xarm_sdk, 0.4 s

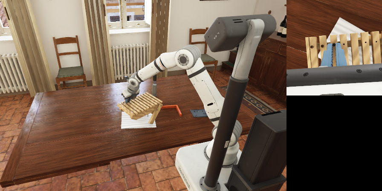R 593 378 182, 42 18 -89, 39 -92 0, 6. Base. Camera -505 575 874, 83 -23 -50, -27 -96 0
arm.set_servo_cartesian([593.5, 377.7, 182.4, 179.9, -27.3, 23.1])
arm.set_gripper_position(47)
base.move(0.0, 0.0, 0.0)

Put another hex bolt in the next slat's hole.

arm.set_servo_cartesian([593.6, 377.7, 182.2, 179.9, -27.3, 23.1])
arm.set_gripper_position(162)
